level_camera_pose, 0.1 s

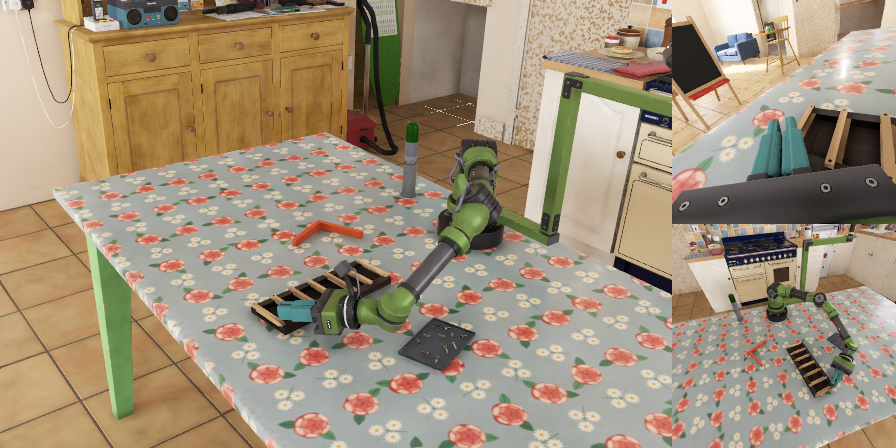R -86 763 1187, -94 19 29, 29 0 96, 6. Camera 814, 1 43 90, 100 -2 0
R478691547406519529529500596006

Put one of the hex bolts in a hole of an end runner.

R478691546406519529529500596000
